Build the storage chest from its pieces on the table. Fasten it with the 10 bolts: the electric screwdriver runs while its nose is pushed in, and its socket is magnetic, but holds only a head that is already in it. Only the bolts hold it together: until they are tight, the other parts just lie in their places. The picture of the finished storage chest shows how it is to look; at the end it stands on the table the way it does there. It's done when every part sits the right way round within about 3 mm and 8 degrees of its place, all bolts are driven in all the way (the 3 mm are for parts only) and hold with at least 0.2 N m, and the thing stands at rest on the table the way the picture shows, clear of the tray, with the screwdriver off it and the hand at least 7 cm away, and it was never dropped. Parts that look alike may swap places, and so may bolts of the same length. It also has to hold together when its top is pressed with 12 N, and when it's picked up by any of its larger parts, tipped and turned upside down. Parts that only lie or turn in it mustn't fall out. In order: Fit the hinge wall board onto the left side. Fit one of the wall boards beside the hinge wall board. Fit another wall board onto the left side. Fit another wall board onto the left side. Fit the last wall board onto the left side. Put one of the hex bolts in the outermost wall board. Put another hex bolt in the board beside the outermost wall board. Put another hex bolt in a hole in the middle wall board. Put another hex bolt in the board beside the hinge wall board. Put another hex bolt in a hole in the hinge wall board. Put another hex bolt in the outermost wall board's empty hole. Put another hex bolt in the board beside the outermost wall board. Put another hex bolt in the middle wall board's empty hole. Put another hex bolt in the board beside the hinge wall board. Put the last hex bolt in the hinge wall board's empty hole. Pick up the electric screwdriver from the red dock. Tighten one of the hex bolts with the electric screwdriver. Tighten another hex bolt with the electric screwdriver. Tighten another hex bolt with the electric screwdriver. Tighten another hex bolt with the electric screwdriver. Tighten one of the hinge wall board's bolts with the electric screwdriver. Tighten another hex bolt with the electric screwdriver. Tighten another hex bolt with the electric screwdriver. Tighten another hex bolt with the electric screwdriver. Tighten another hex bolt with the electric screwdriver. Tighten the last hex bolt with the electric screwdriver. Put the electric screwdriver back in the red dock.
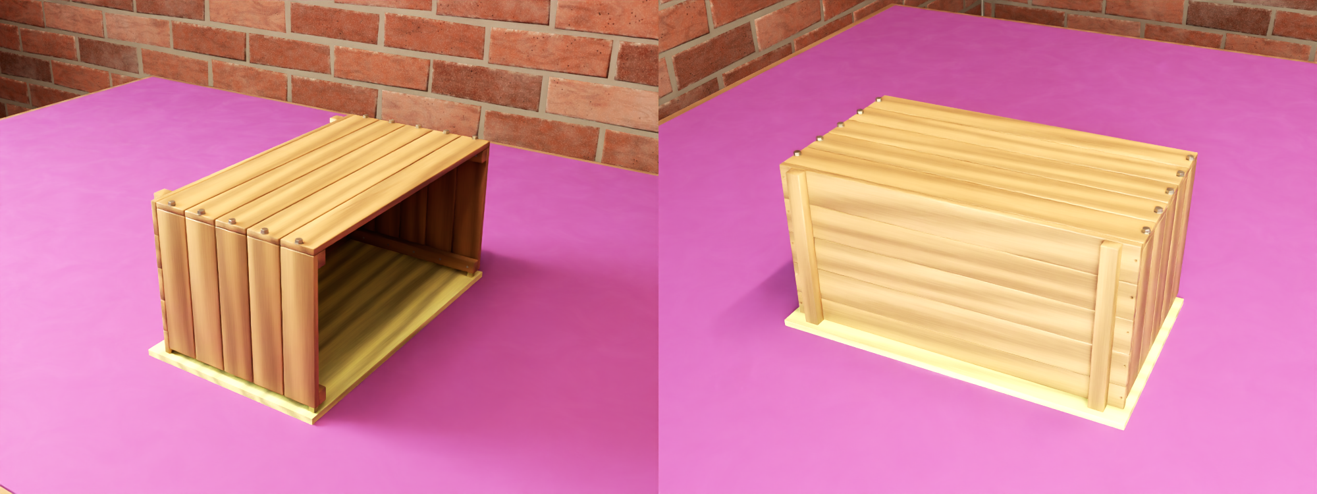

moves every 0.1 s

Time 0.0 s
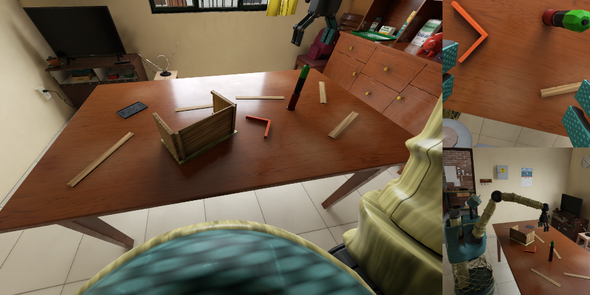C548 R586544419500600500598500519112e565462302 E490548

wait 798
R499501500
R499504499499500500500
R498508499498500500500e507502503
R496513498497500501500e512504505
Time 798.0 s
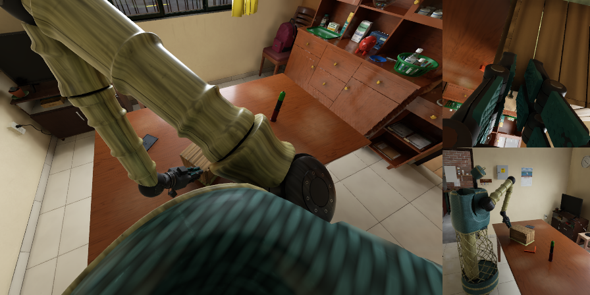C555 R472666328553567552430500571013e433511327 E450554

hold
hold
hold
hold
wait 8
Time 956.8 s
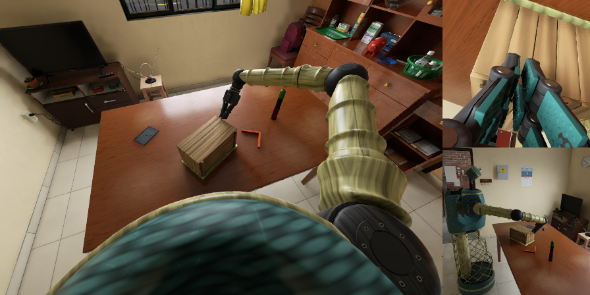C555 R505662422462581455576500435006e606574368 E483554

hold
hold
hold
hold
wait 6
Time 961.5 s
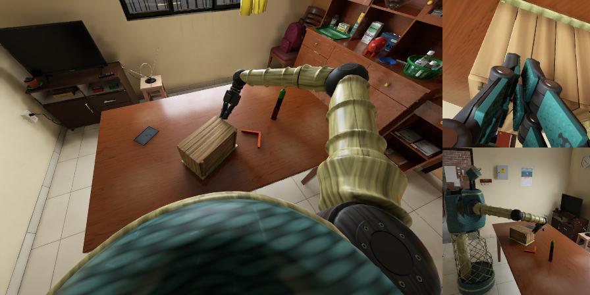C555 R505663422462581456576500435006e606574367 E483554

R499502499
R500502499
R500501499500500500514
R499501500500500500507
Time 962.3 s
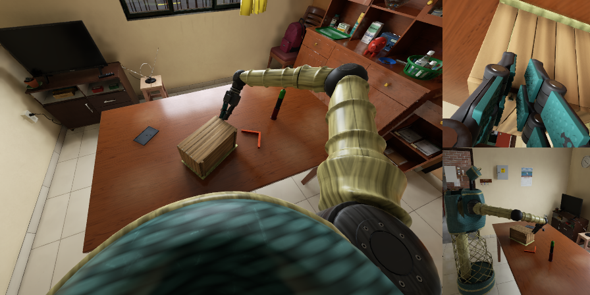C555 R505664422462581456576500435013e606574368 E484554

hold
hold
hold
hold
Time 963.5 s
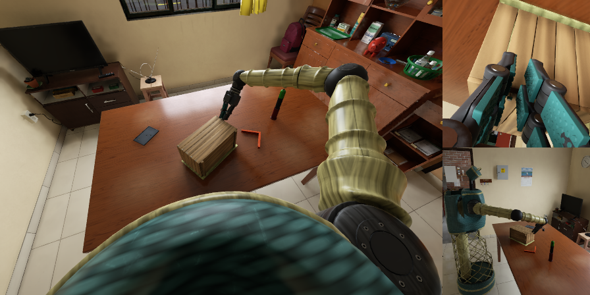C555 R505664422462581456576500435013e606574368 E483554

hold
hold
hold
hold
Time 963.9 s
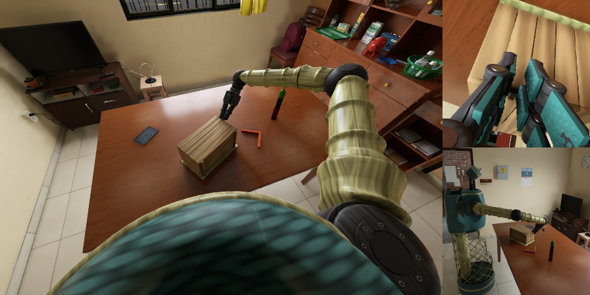C555 R505664422462581456576500435013e606574368 E483554

hold
hold
hold
hold
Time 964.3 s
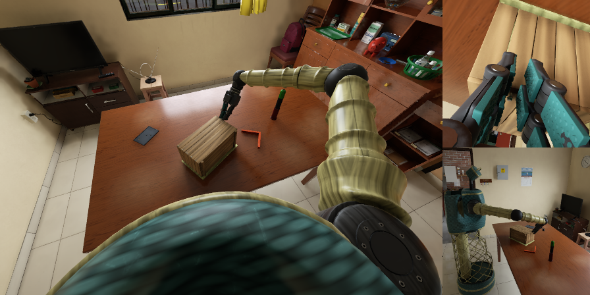C555 R505664422462581456576500435013e606574368 E483554

hold
hold
hold
hold
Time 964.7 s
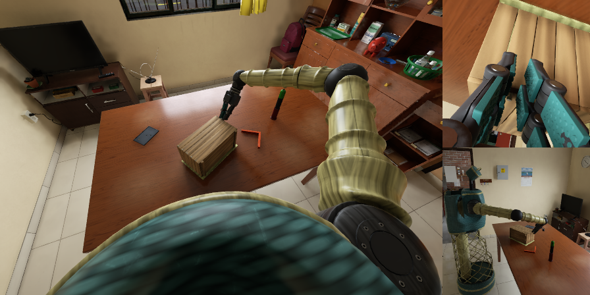C555 R505664422462581456576500435013e606574368 E483554

hold
hold
hold
hold
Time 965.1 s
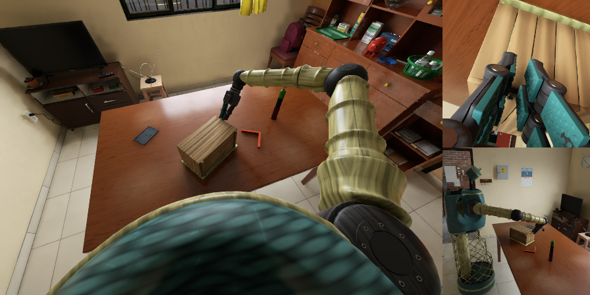C555 R505664422462581456576500435013e606574368 E483554

hold
hold
hold
hold
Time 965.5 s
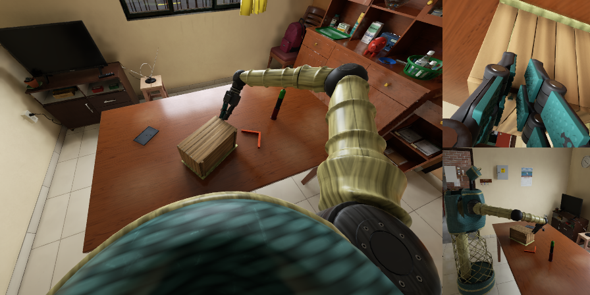C555 R505664422462581456576500435013e606574368 E483554

hold
hold
hold
hold
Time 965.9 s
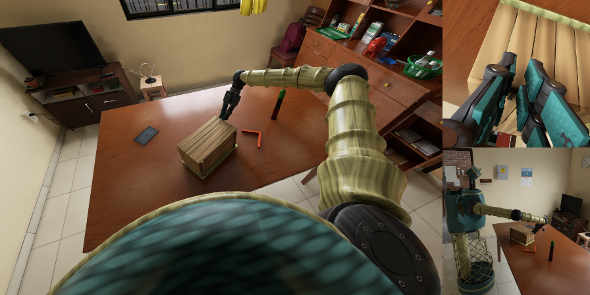C555 R505664422462581456576500435013e606574368 E483554

hold
hold
hold
hold
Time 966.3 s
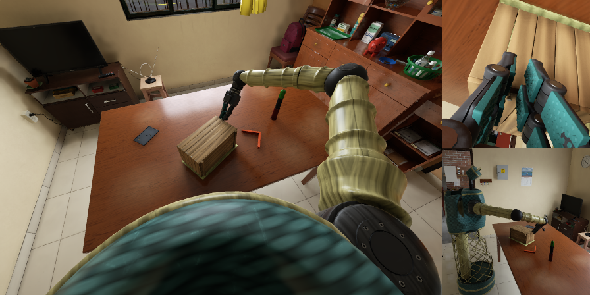C555 R505664422462581456576500435013e606574368 E483554

hold
hold
hold
hold
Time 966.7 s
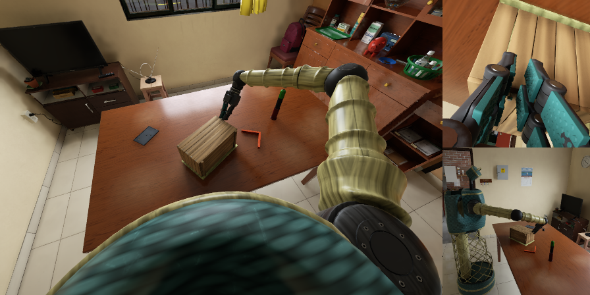C555 R505664422462581456576500435013e606574368 E483554

hold
hold
hold
hold
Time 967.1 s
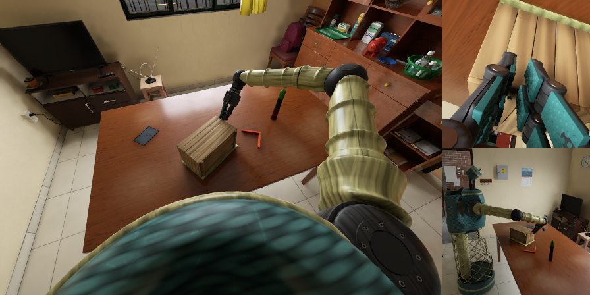C555 R505664422462581456576500435013e606574368 E483554

hold
hold
hold
hold
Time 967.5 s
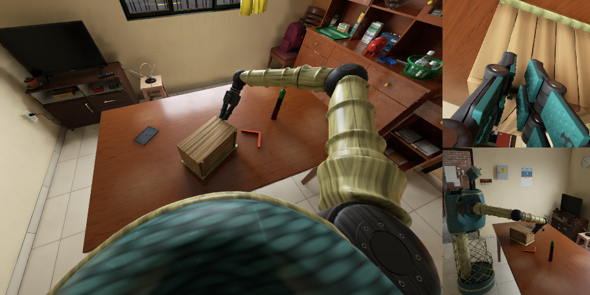C555 R505664422462581456576500435013e606574368 E483554

hold
hold
hold
hold
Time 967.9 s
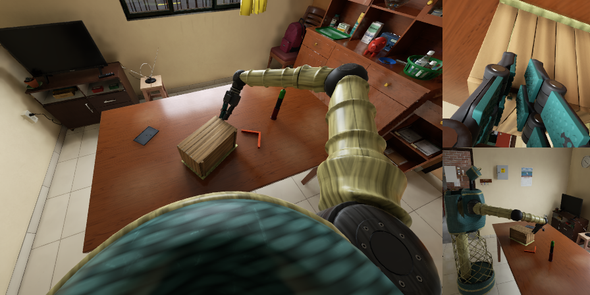C555 R505664422462581456576500435013e606574368 E483554

hold
hold
hold
hold
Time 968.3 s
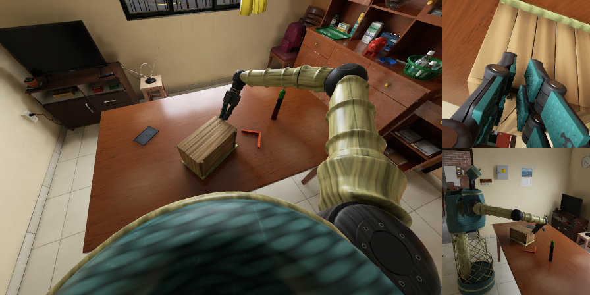C555 R505664422462581456576500435013e606574368 E483554

hold
hold
hold
hold
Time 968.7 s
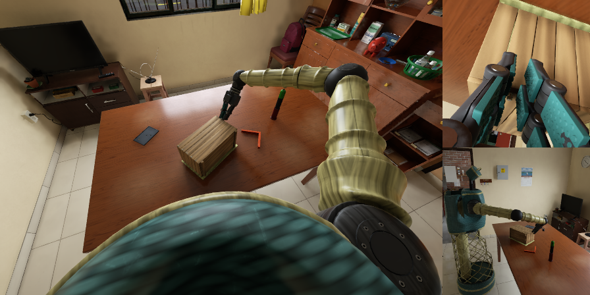C555 R505664422462581456576500435013e606574368 E483554

hold
hold
hold
hold
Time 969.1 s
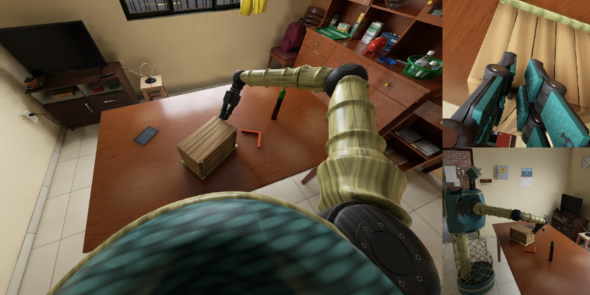C555 R505664422462581456576500435013e606574368 E483554

hold
hold
hold
hold
hold
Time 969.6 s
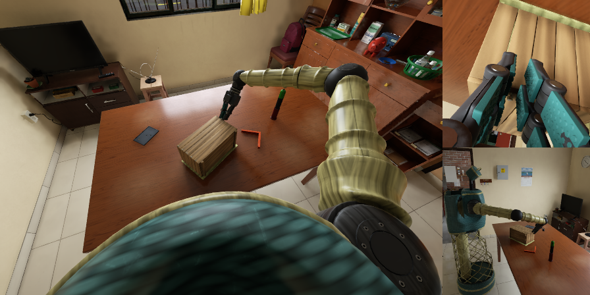C555 R505664422462581456576500435013e606574368 E483554

hold
hold
hold
hold
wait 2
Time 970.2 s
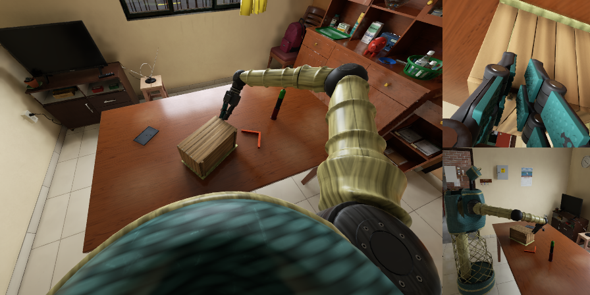C555 R505664422462581456576500435013e606574368 E483554

hold
hold
hold
hold
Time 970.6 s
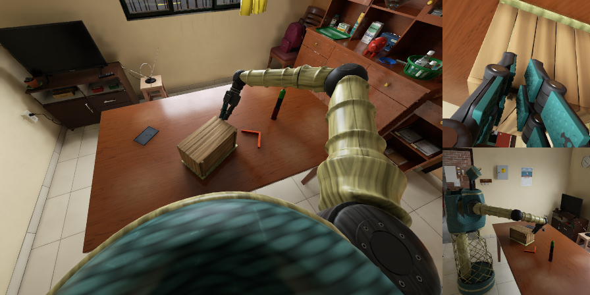C555 R505664422462581456576500435013e606574368 E483554

hold
hold
hold
hold
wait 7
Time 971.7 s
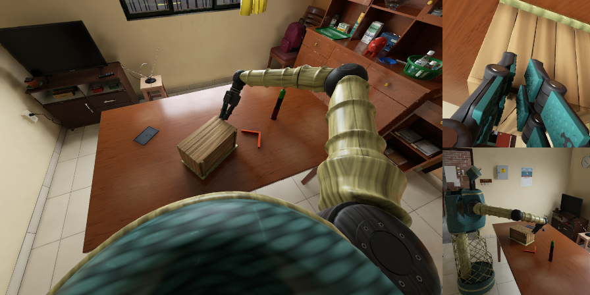C555 R505664422462581456576500435013e606574368 E483554

hold
hold
hold
hold
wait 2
